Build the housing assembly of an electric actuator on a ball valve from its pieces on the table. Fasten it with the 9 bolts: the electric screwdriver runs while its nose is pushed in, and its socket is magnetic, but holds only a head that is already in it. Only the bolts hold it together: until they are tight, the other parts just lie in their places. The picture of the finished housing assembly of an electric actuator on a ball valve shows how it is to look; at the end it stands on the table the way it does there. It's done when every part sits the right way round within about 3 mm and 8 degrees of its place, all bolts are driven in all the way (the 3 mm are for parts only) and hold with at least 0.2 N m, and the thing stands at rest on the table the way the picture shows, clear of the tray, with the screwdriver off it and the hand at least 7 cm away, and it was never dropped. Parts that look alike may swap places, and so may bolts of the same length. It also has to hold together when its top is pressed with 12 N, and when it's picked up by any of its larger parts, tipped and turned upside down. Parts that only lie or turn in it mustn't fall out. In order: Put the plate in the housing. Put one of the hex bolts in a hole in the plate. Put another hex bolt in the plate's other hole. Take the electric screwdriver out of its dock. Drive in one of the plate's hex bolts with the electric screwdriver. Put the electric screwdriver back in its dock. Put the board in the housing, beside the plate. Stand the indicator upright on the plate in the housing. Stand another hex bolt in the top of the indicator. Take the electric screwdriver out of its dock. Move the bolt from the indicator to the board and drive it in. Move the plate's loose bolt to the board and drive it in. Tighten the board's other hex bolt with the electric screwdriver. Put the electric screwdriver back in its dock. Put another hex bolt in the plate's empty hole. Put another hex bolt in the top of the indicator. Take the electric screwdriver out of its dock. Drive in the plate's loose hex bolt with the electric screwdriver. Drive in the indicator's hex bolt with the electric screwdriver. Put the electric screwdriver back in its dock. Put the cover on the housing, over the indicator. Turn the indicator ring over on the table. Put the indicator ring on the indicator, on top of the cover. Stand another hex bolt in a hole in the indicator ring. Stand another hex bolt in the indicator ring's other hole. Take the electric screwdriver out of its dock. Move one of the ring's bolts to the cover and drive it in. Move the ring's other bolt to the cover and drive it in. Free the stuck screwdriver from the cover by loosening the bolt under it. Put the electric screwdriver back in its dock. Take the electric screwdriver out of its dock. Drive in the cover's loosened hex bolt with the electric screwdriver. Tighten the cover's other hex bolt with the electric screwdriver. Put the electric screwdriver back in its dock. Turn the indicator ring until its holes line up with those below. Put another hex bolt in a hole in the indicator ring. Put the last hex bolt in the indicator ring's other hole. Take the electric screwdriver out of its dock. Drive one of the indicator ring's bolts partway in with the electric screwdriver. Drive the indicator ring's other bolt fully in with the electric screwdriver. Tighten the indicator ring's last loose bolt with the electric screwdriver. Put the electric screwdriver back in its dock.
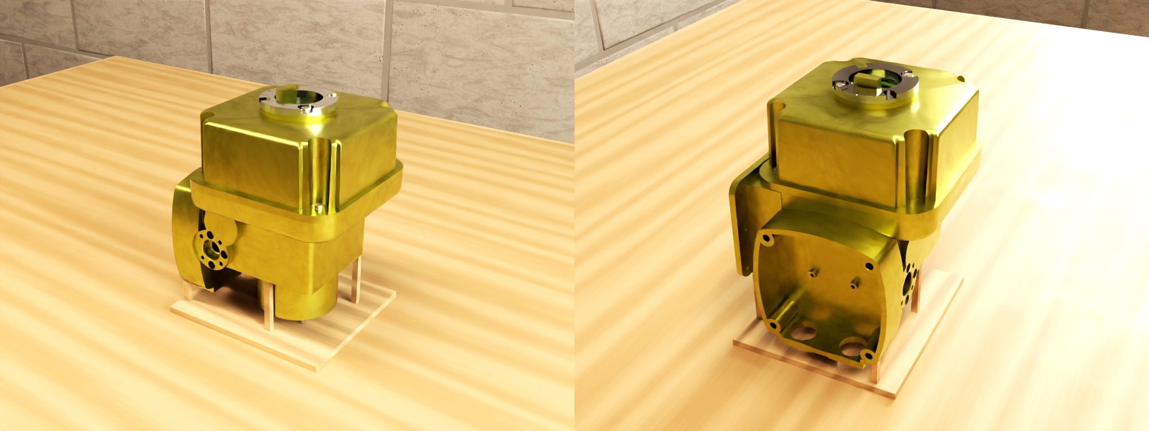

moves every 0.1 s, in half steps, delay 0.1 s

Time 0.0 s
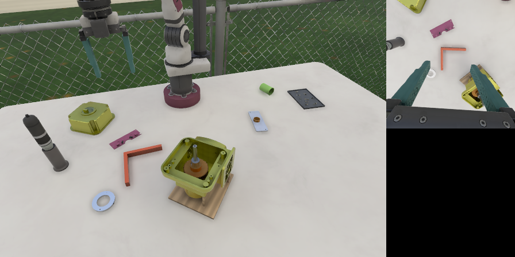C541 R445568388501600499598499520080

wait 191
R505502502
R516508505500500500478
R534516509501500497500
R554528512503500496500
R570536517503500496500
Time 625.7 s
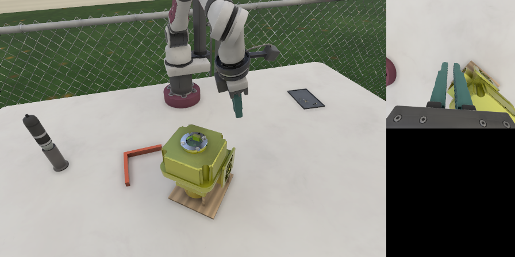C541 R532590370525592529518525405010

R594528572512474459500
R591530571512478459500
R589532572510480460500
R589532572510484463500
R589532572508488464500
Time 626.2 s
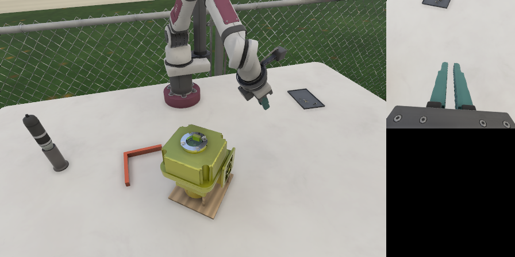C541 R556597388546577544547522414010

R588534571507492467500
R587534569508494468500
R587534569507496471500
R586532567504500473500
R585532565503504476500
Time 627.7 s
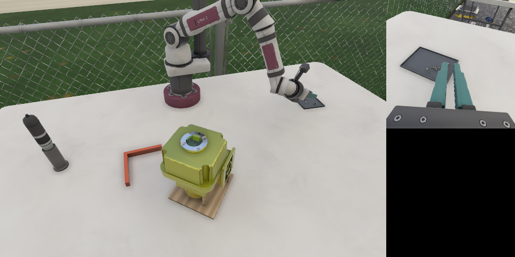C541 R622625439577547542547502412010

R538538527496508502500
R520530512
R508520502498502501500
hold
hold
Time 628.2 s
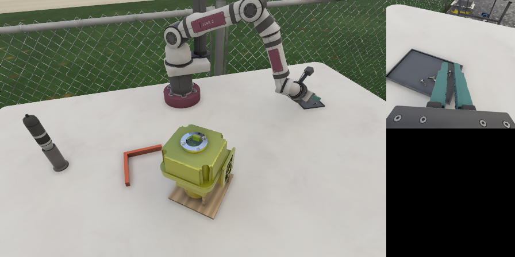C541 R629633444578549538543500410010

hold
hold
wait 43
R500500500499498498500
R501500502494492497500
R501498502486484496504
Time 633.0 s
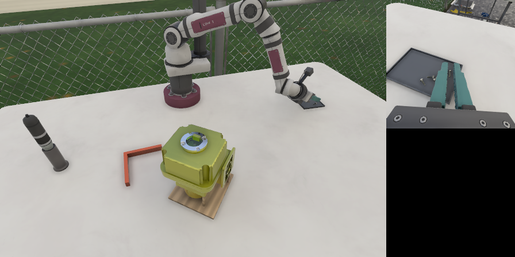C541 R629633444578549539545498411010

R499496503477472492500
R498494505468460488500
R499494507462452484500
R501494506456446483500
R500494504456444481500
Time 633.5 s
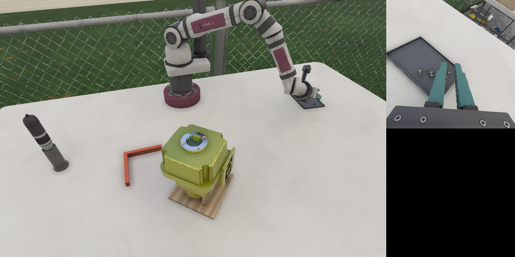C541 R629631446568554550571468437014

R500492504456444481500
R499492503457446480503
R500494504457446480500
R502496504457446480500
R501494502457444480494
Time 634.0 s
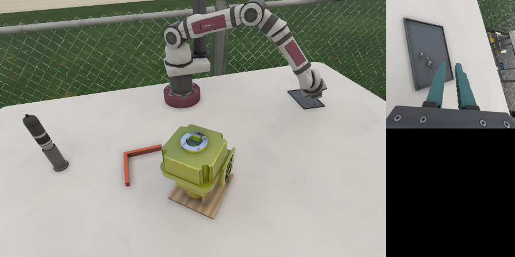C541 R629630447552565556580440496017

R500494500457444480500
R501494502457446480500
R501496502457446480500
R502496499457444480500
R502494499457444480500
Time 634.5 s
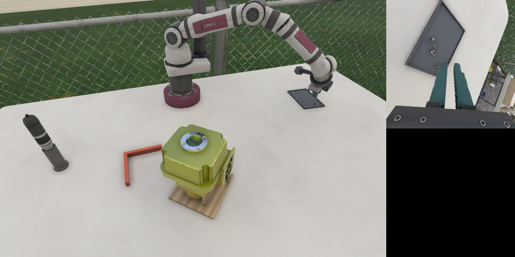C541 R629628447538578551554437556012

R502494499456444483500
R502494499456444483500
R504494498456444483500
R503492496457444484500
R504494495456444485500
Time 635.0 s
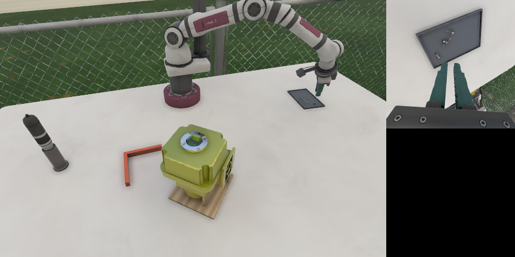C541 R630627447529589535505462592012

R504494495456446485500
R504496495459450488500
R503500496466458491500
R503502496474470494500
R502506499485482497500
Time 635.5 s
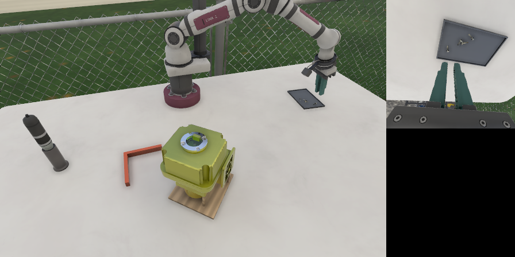C541 R631626446529595516464495593012

R502506499493492499500
hold
hold
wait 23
R500506500
R502512499
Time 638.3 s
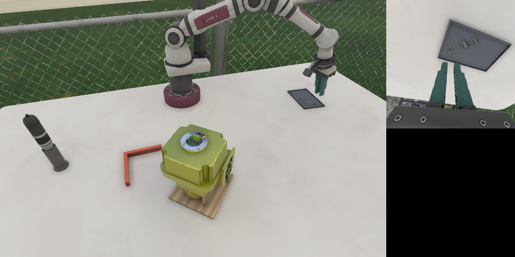C541 R631627446528595514461498592012

R502522499
R502530499
R504536498
R504538498
R504530498
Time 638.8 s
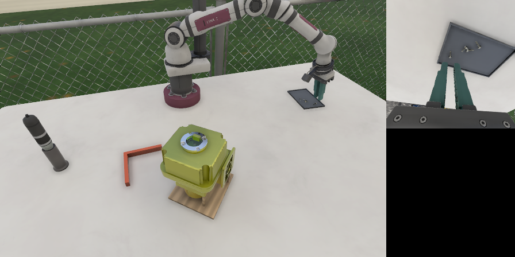C541 R631634446528595514461498592012

R501522497499500498500
R499514498
R500508500
hold
R500502500
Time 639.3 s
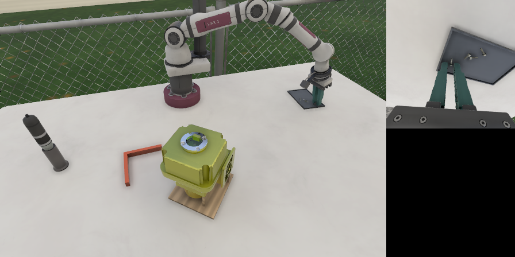C541 R632639445529595513461499592012

R500500500500500500488
hold
hold
hold
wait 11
R500496500
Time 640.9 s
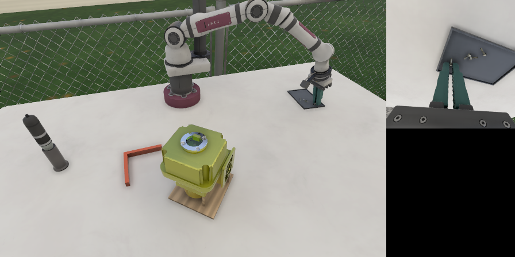C541 R632639445529595513461499592006

R500490500
R497482504498494501500
R498476508498488501500
R494472515497474504500
R491472521494460506500
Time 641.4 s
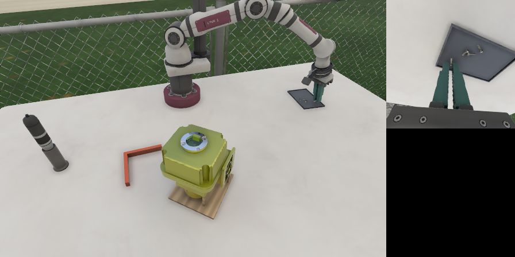C541 R631634447527595515452500588006

R486476528495446507500
R481482533495436507500
R478486535495430507500
R476488536497428506500
R474492537498428505500
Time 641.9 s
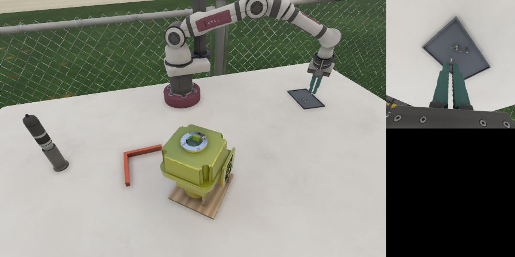C541 R626629455511597520412500548006

R474496537501428506500
R476502536503428505500
R475506534506428503500
R474512532508430502500
R475516529508434502500
